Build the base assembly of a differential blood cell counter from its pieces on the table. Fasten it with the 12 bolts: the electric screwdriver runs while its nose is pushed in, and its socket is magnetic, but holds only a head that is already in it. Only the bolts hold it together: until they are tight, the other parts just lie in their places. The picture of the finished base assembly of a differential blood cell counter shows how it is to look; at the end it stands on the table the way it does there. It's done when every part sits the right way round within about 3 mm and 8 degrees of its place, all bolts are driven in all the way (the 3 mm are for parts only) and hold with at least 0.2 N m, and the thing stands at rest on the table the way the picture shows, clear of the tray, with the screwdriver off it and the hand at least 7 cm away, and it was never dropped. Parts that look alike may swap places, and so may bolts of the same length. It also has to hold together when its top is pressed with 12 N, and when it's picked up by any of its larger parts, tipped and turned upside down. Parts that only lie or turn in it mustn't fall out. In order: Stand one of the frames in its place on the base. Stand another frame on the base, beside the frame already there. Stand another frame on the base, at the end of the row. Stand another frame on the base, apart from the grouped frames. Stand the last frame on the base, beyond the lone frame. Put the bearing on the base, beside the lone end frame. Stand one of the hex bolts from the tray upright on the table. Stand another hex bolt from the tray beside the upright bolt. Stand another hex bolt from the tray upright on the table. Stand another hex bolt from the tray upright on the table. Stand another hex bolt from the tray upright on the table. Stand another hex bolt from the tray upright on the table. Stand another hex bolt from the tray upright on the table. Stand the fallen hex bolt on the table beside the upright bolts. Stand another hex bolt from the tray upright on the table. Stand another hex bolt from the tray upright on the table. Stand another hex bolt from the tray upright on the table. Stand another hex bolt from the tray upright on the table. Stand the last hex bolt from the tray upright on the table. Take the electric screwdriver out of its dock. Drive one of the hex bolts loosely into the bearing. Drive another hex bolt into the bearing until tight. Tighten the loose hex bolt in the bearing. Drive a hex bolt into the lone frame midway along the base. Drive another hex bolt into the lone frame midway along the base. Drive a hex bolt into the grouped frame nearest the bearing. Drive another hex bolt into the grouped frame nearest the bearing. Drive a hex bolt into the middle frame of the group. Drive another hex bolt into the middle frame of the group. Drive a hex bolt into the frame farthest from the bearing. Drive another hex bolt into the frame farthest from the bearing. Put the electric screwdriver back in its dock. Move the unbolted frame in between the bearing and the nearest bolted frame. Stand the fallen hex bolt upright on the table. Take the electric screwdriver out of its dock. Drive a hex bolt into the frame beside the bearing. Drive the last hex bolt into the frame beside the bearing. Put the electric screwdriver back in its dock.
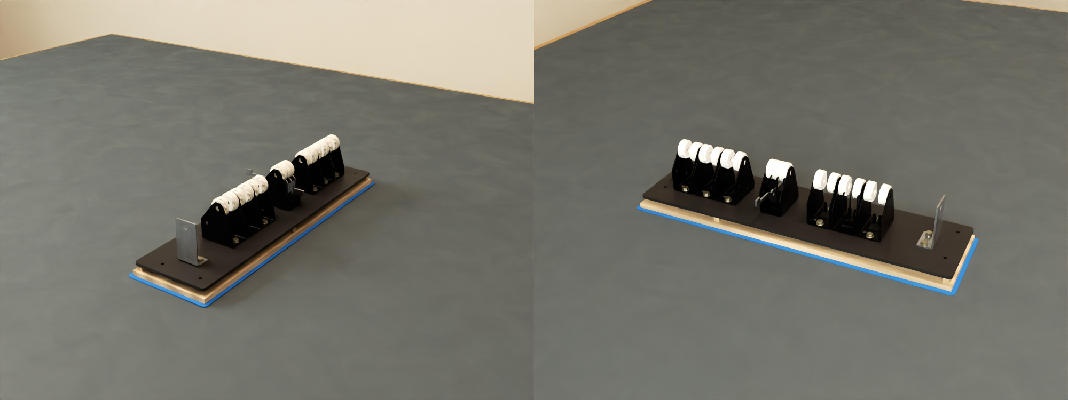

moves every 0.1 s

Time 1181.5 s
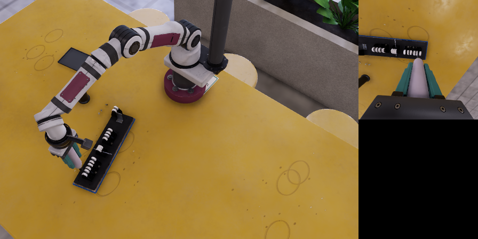C559 R419744362499600501463500407029

hold
R500504501
hold
hold
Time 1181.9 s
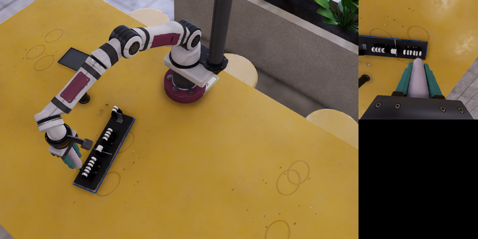C559 R419744362499600501463500407029

R500504500
hold
hold
R500504501
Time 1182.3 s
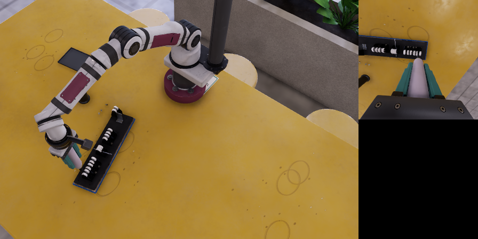C559 R419744362499600501463501407029

hold
R500504500
hold
R500505500
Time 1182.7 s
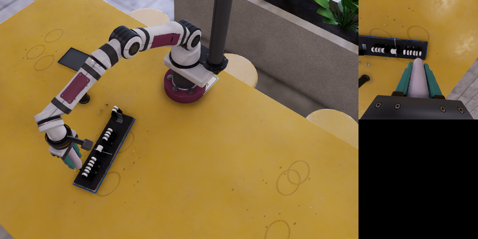C559 R419744362499600501463501407029

hold
hold
hold
hold
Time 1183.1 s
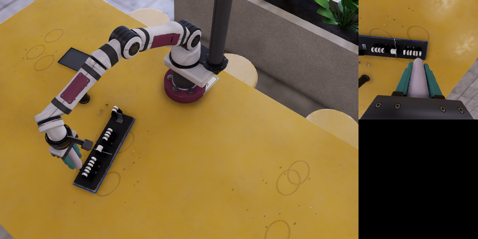C559 R419744362499600501463501407029

hold
R500504501
hold
hold
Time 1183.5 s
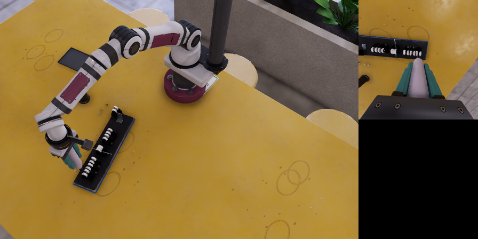C559 R419745362499600501463500407029

R500505500
hold
hold
hold
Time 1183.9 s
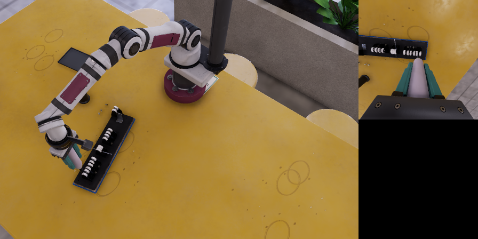C559 R419745362499600501463501407029

hold
hold
hold
hold
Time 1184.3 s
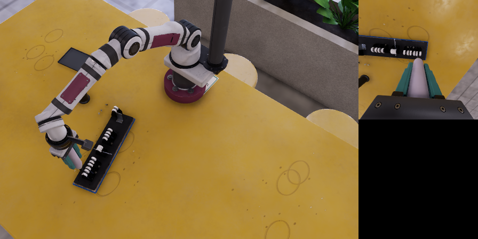C559 R419745362499600501464501407029

hold
hold
hold
R500505501
hold
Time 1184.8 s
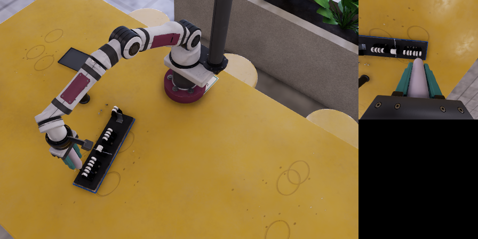C559 R419745362499600501463500407029

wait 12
R500504500
R500501500
R500497500
R499493501
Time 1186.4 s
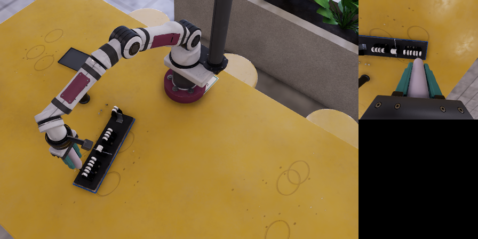C559 R419744362499600501463501407029

R499487501
R498476501
R497472503
R494473510
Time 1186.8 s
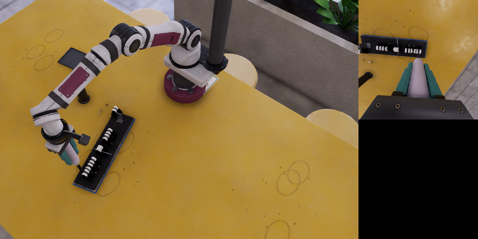C559 R418736362499600501463500407029

R491478520
R486488532501500500500
R484497542
R487503548
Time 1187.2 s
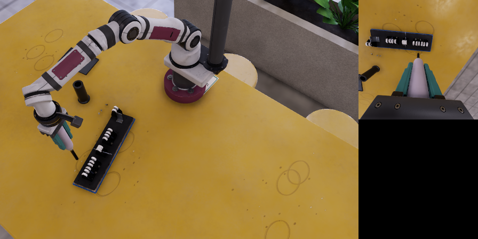C559 R413731374499600501463500407029

R492505551502500500500
R494505552
R497505552502501500500
R501504552501501500500
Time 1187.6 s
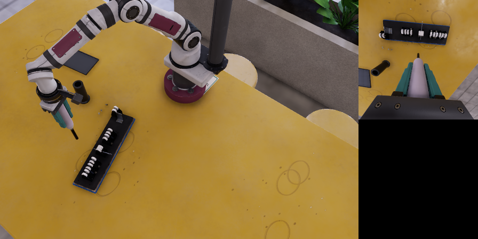C559 R410733395498600502463501407029

R507505552501501500500
R511507551
R515509550501501500500
R519508548501502500500
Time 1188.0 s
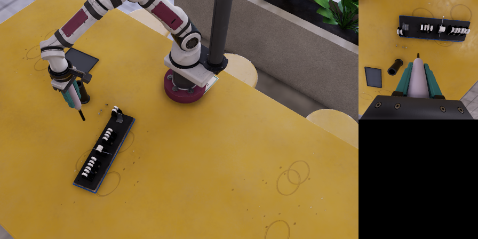C559 R414736415498600501462500408029

R521508543
R518512535501501500500
R513514525
R507512514
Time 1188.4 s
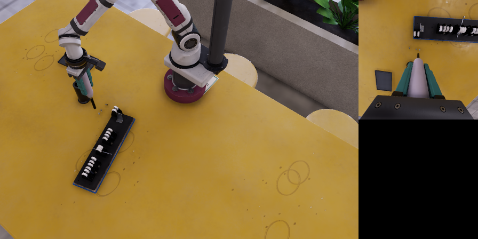C559 R421741430497600502460500408029

R503507505
R501503501
hold
hold
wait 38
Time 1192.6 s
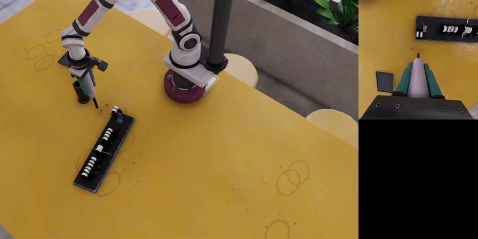C559 R421743431497600502460501408029

R503500499
R507503497
R510505496
R508504497
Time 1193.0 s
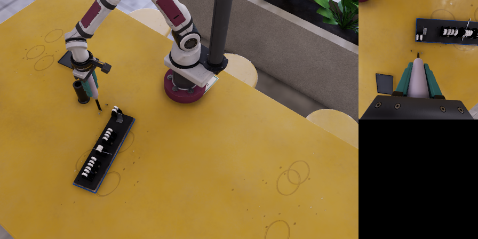C559 R424745430497600502460501408029

hold
hold
R500499500
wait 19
R500500500
R500501500
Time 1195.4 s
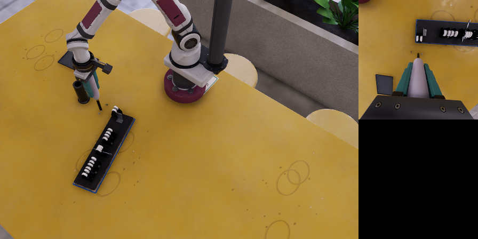C559 R425745430497600502460501408029

R500501500
hold
hold
hold
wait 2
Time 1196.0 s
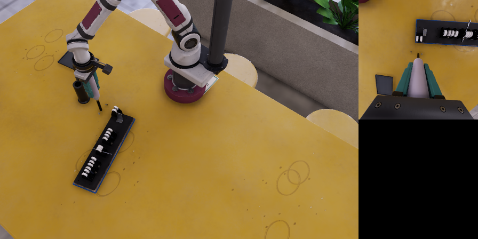C559 R425745430497600502460501408029

hold
hold
hold
hold
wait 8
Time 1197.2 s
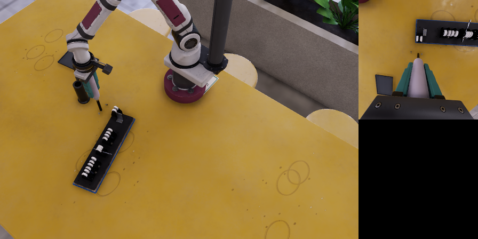C559 R425745430497600502460501408029

hold
hold
hold
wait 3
R500499500500495500500
